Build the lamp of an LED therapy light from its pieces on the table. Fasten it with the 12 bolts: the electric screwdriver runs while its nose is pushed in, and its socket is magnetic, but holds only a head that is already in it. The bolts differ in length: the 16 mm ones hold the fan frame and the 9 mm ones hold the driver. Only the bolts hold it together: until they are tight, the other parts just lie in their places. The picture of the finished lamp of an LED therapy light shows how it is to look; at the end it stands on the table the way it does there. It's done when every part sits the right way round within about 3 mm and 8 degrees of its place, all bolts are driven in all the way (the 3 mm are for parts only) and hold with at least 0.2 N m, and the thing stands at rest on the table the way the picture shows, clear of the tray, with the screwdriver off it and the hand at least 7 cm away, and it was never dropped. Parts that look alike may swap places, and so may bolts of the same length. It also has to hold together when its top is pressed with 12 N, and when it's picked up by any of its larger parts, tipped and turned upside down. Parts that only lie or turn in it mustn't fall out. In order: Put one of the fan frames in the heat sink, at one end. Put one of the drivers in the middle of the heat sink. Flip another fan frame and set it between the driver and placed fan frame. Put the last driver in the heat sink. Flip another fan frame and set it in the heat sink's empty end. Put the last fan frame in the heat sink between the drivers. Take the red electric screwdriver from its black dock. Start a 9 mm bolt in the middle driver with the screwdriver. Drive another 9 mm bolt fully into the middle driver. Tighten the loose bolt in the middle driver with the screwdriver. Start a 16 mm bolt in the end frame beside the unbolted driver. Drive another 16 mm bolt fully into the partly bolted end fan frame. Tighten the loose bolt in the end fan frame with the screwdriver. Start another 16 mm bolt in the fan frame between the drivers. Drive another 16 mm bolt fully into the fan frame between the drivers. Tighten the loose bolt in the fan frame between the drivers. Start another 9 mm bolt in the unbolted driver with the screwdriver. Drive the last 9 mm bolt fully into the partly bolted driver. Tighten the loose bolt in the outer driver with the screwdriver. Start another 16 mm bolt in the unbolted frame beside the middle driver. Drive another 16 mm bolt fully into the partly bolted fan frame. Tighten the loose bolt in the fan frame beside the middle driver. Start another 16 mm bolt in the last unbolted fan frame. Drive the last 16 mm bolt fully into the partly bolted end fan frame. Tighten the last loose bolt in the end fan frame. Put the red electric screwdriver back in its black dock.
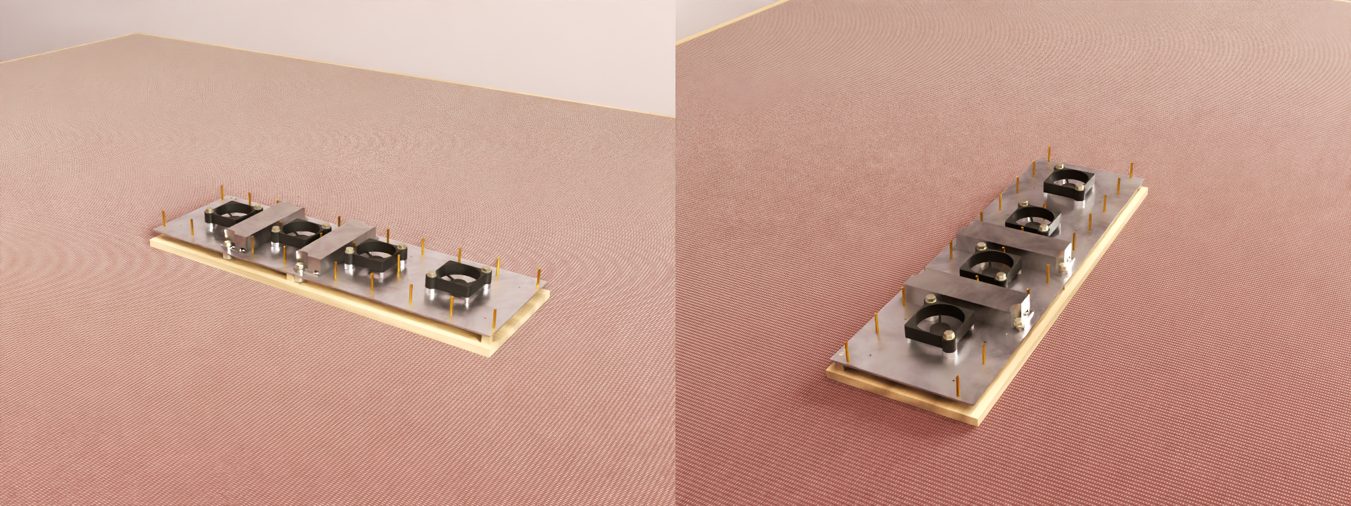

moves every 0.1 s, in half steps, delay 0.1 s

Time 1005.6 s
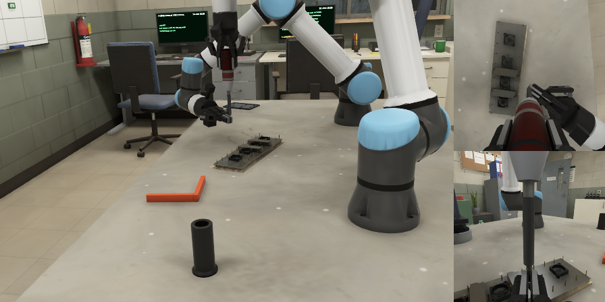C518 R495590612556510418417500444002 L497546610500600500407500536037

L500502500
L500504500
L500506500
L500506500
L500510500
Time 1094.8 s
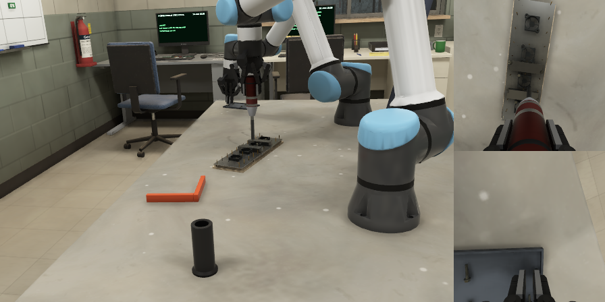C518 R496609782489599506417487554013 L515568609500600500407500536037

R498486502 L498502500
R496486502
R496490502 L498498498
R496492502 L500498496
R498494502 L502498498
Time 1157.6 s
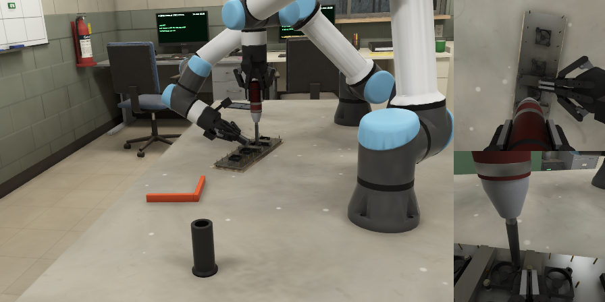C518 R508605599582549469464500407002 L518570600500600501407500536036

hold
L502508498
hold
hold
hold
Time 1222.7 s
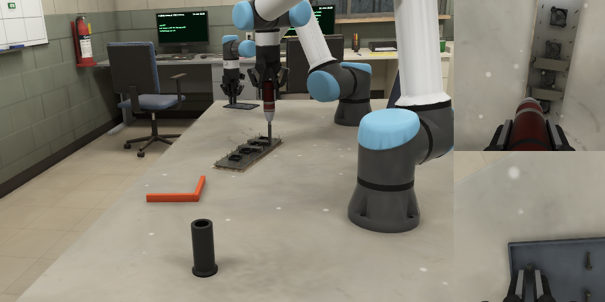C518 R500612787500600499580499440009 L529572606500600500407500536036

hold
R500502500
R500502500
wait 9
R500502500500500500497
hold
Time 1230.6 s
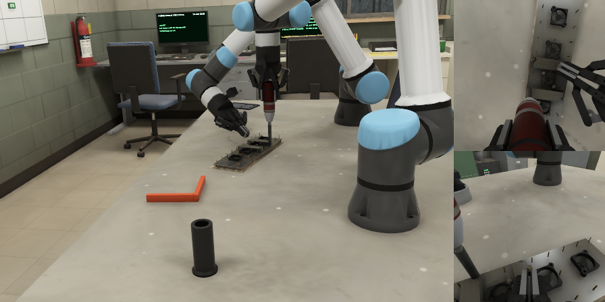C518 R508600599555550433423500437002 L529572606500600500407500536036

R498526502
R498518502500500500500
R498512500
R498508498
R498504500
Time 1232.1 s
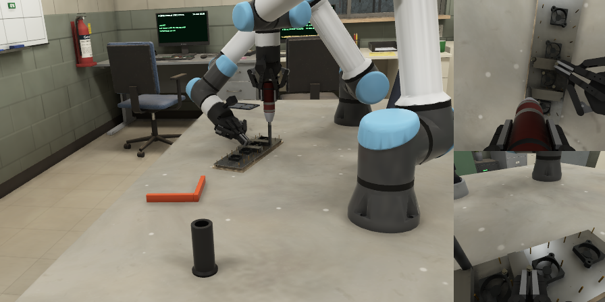C518 R508605600555549432422500437002 L529572606500600500407500536036

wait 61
L502502500
L502496500
L500486498
L500474498
L500464500
L500462500
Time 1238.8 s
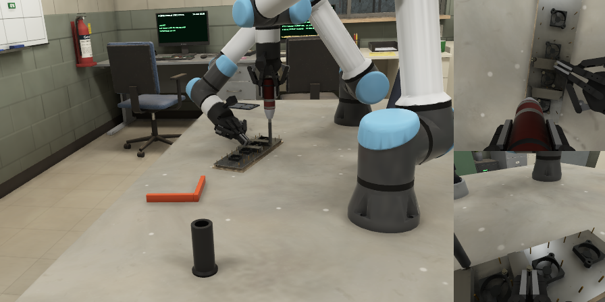C518 R508605600555549432422500437002 L529568606500600501407500536036

L502468498
L500478498
L500488500
L498492502
R500502500
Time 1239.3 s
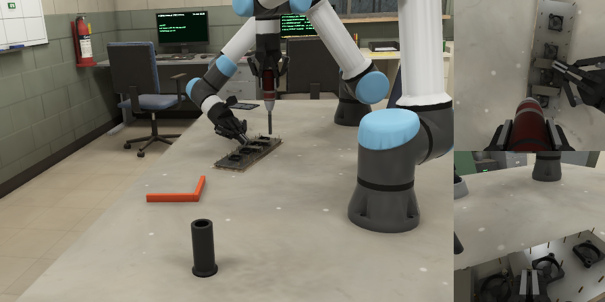C518 R508605600555549432422500437002 L529563606500600500407500536036

R500498500 L500498500
R500484500
R502472500
R498468502500502500500 L498496500
R496472504498502496500 L492492500
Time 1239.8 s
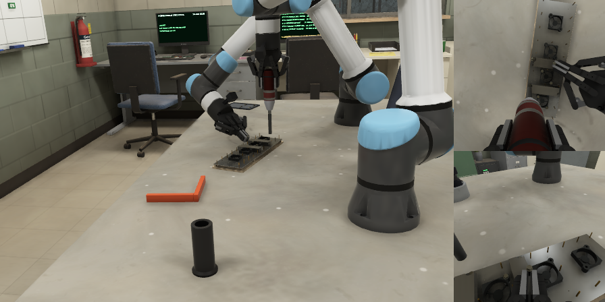C518 R508601600555549432422500437002 L529562606501600500407500536036

R488476510492502494500 L476482503
R480480517486504490500 L460470507
R475482525482504487500 L442456510
R471478531480506485500 L428446510
R471478533480506485500 L422442510
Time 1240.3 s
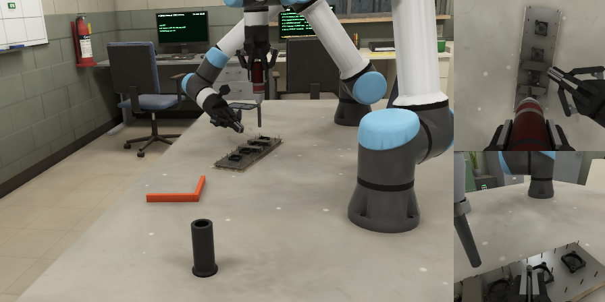C518 R503595604556538426420500440002 L519555607501600500407500536036

R471480531478504485500 L426444512
R473484527480504485500 L434450510
R479488521484504486500 L444458508
R482490517488502490500 L456468507
R488494510492500492500 L470478505
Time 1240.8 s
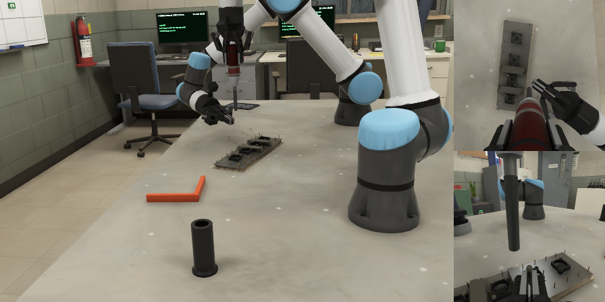C518 R496590611555517418417500444002 L500541610501600500407501536036

R494498506494500494500 L482486503
L490492502
hold
hold
hold
hold
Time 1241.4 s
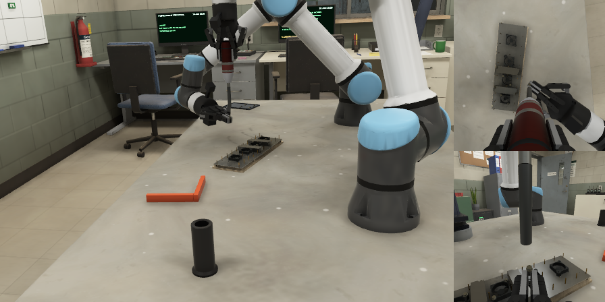C518 R495590612556513418417501444002 L497540610501600500407500536036

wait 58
L500502500
L500512498
L500522496
L500522496
L500518498
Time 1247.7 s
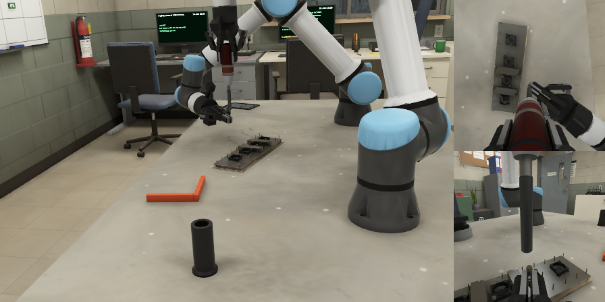C518 R495590612556513418417501444002 L497543610501600500407501536036

L500512498
R500498500 L498506498
L498502500
L500502500
L500504500
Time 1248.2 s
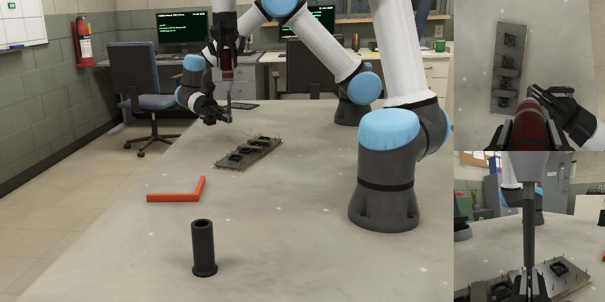C518 R495589612556513418417501444002 L497546610501600500407500536036

L500504500
L500506500
L500506500
L500508500
L500508500
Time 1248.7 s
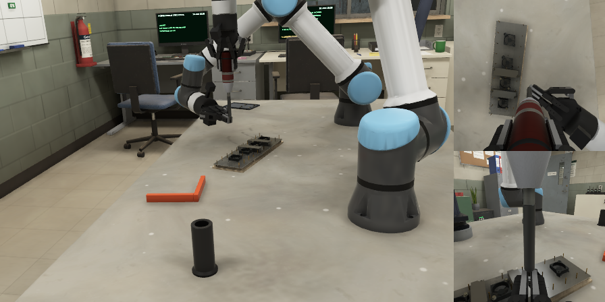C518 R495590612556514418417501444002 L497548610501600500407501536036

L500508500
hold
hold
hold
L500500500
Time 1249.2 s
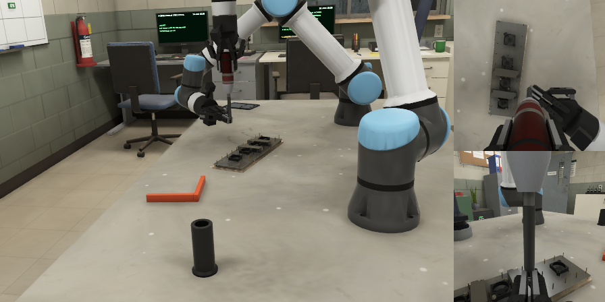C518 R495590612556514418417501444003 L497548610500600500407500535036

L500498500
L502496502
L500498500
hold
L500500500
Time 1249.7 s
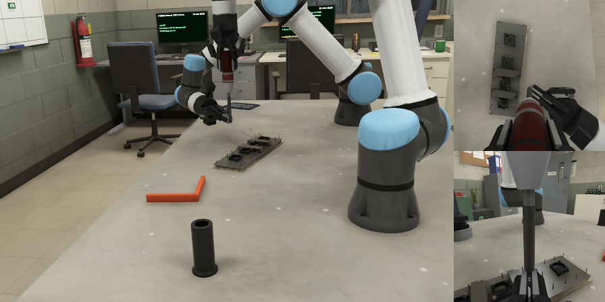C518 R495590612556514418417501444002 L497547610500600500407500536036

hold
hold
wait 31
R500500500500500500506
hold
hold
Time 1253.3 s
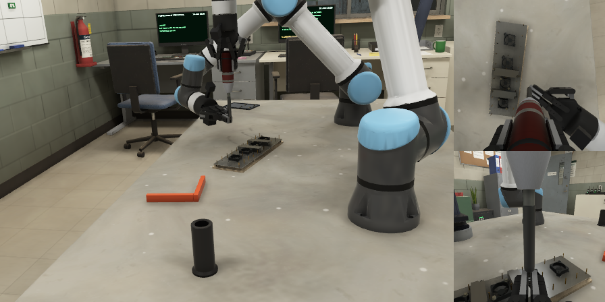C518 R495590612556514418417501444013 L497548610501600500407500536036

hold
hold
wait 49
R498500504 L500496500
R496500508 L500492500
R489498518 L502486500
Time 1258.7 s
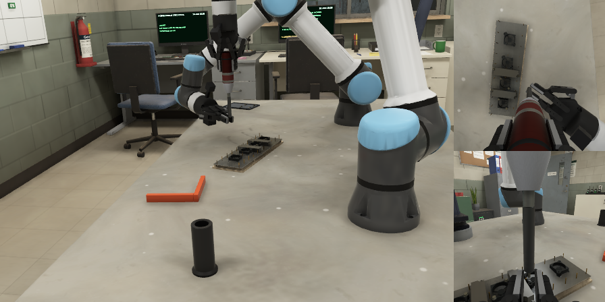C518 R495590613556514418417501444012 L497547610501600500407500536036

R481496529 L504484500
R483496535502500500500 L510498506
R489496538506500500500 L520516511
R500494552514502498500 L537536519
R510490570522502497500 L549550527
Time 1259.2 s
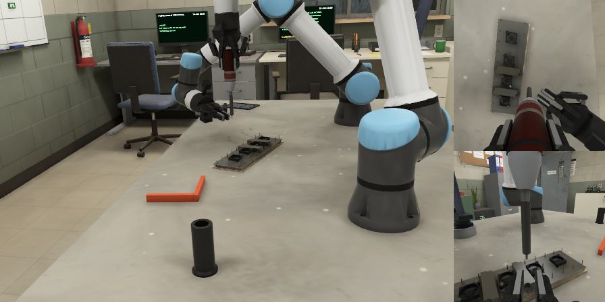C518 R492589620555515418417502444012 L499547611501600500407500535036

R519490585530504497500 L551552531
R521492595534506497497 L547548529
R521496601534506499500 L535538521
R521498605536506499500 L522534511
R521500607536508499500 L510528506
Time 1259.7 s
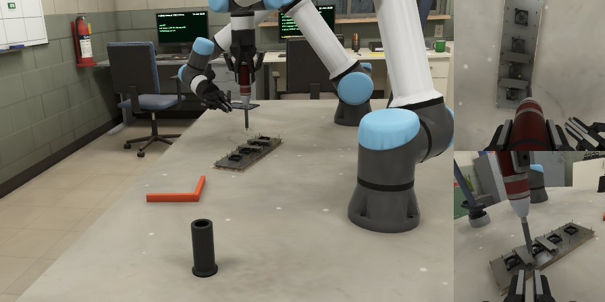C518 R496587644552535422415518451008 L511561618500600500407500535036

R519502607536510499500 L504526502
R519502607536510499500 L500522500
R519502605536510499500 L498514500
R519502611536512499500 L498510500
R519502611534512501500 L500504500
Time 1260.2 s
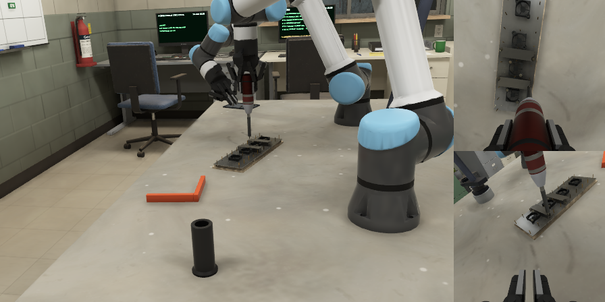C518 R501587676545560433411534470008 L513568619501600500407500536036

R515506610534512501500 L500500500
R511510610534514501500 L500498500
R509510608532514503500
R511510608532516503500
R515512606532516503500
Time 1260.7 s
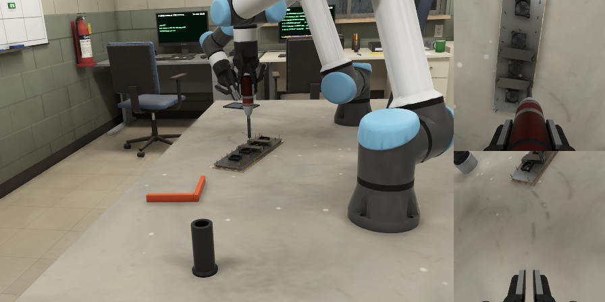C518 R505589706535578448407537494008 L513569619501600500407500536036

R517516606532518505500
R515518606532518507500
R515518606530518507500
R515518610530520507500
R515520610530520507500
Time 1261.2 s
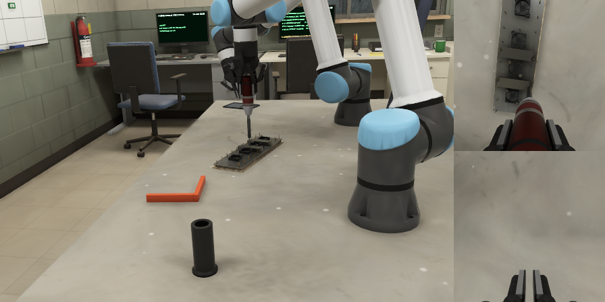C518 R509594735523591466407531521008 L513569619501600500407500536036

R515522610530520509500
R513522610528520511500
R513524606526520511500
R513526600526520511500
R513526590524518511500
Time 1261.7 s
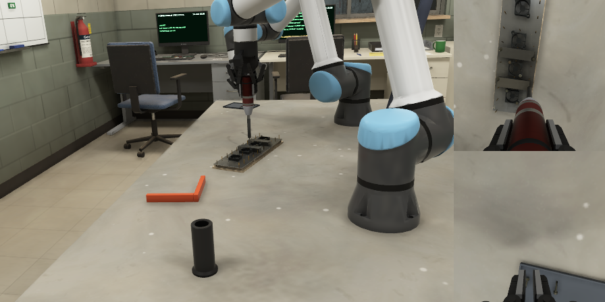C518 R512599762511598484411517542008 L513569619501600500407500536036

R510524582520516511500
R508520562516512510500
R505516542512508506500
R503508524508504504500
R502504512504502504500
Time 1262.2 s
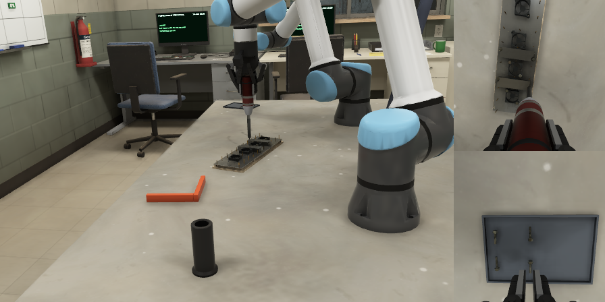C518 R515605781502600499417502556008 L513569619501600500407500536036

hold
hold
hold
hold
R500500500
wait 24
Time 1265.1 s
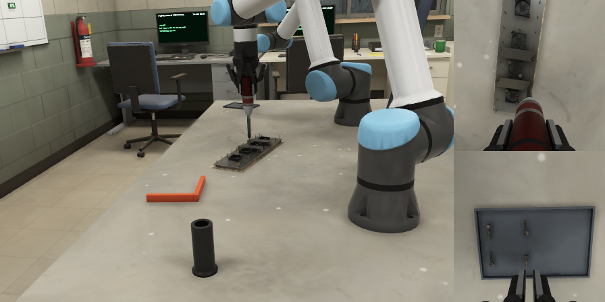C518 R515605783500600501418500557008 L513569619501600500407500536036

hold
hold
hold
hold
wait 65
R504504498 L500500500
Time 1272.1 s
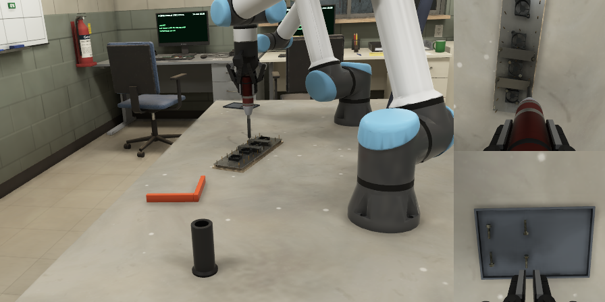C518 R515605783500600501418500557008 L513569619501600500407500536036

R506508498 L500502502
R504518500 L500502502
R500524500 L500502500
R500524500
R500518500 L500502500
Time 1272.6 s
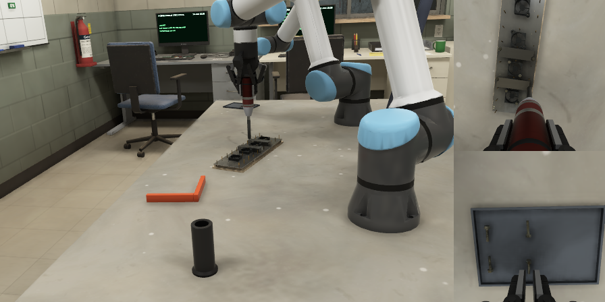C518 R516609782500600501418500557008 L513570619501600500407500536036

R500512500 L500502500
R500508500 L500502500
R500506500
L500500500
R500502500
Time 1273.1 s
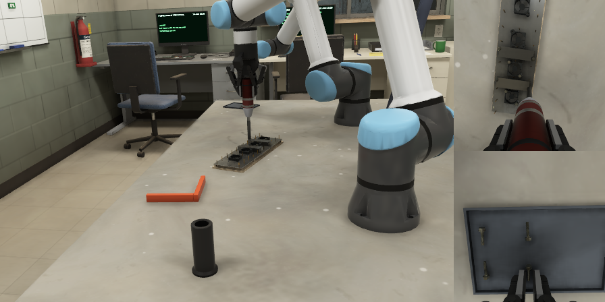C518 R516612782500600501418500557008 L513570619501600500407500536036

R500502500
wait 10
R500502500500500500497
hold
L500502498
L500506498
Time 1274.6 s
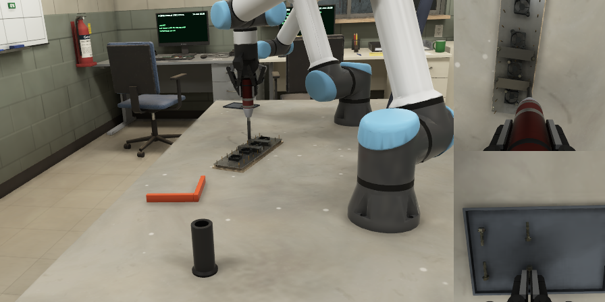C518 R516612782500600501418500557002 L513571619501600500407500536036

L500508500
hold
hold
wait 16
R500498500 L500506500
R500494500 L500508500
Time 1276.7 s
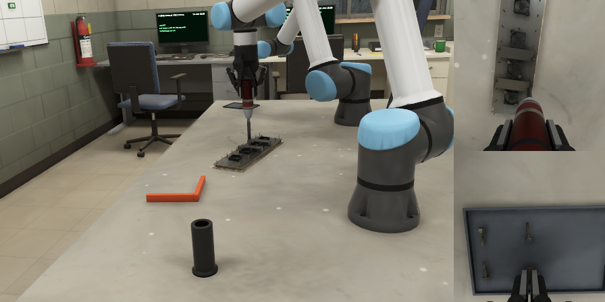C518 R516612782500600501418500557002 L512572619500600500407500536036

R500482500
R502466502 L500506500
R502456496500498498500
R502458486498498498500 L500508500
R501468468494494496500
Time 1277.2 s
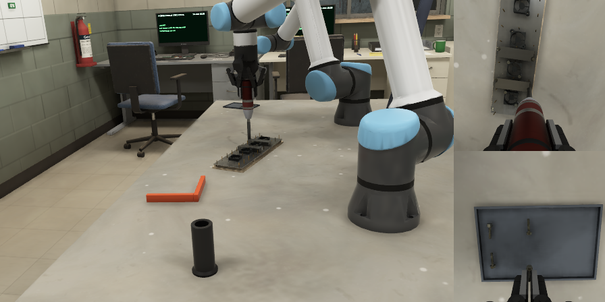C518 R516605782501600501417500556002 L512572619501600500407500536036

R502478444490486492500 L502506500
R504482420488480490500 L502506502
R503480402484478488500
R505478394482476489500 L500508500
R509480390480474489500 L498508498
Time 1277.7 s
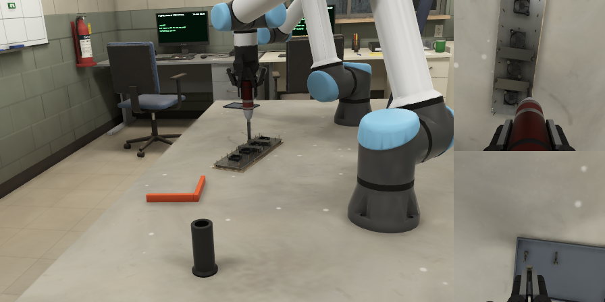C518 R517599762509599491410512542002 L513572619500600500407500536036

R509484390478474491500
R509488390476474491500
R509490394476476491500
R511490394476476491500 L502504500
R509492392476476493500
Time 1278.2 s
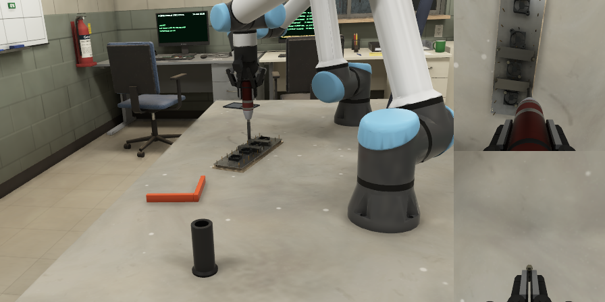C518 R520595735520595477405524518002 L512572619501600500407501536036

R505496394474476495500 L502506500
R505498390474476495500 L500508498
R509498388474478495500
R511498388472478497500
R509500392472480497500 L500508500
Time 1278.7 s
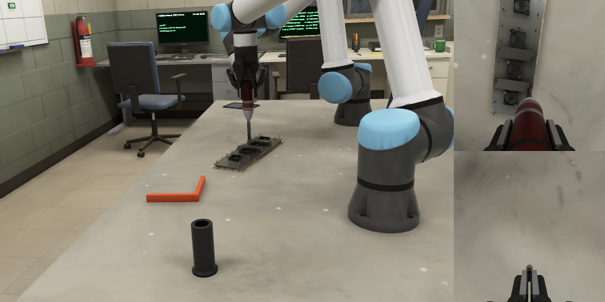C518 R523594703533586462406531488002 L512572619501600500407500536036

R507502394472480497500
R505506398470480499500
R505510396470480501500 L502508500
R509514392470482501500
R509514390470482501500
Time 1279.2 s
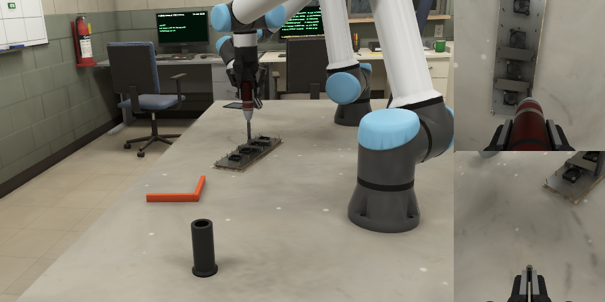C518 R525595674543574449411525462002 L513573619500600500407500536036

R505516392468482501500
R503516394468484501500
R503516394468486503500
R503518398470488503500 L500508498
R501520408472490503500
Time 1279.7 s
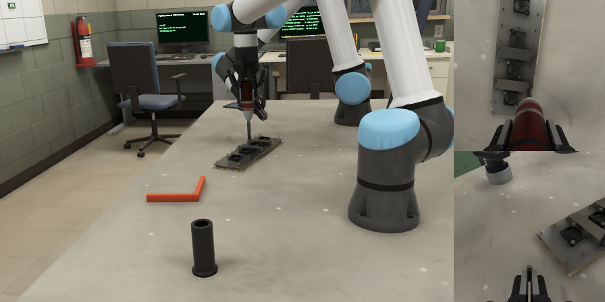C518 R527599644552559438419511443002 L513573619500600500407500536036

R500520426476492503500
R502518448484494502500
R503520468490498502500
R502526486
R500528496 L500508500
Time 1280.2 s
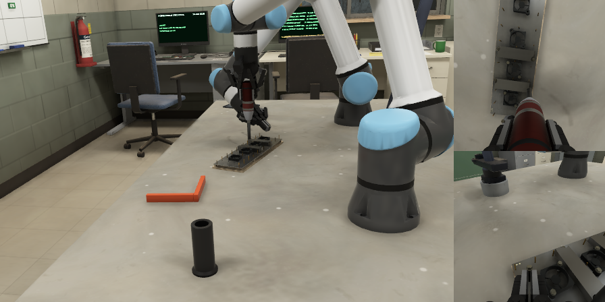C518 R528604629555550433423501437002 L513573619500600500406500535036

R500522500
R500516500
R500508502
R500504502
R500504500
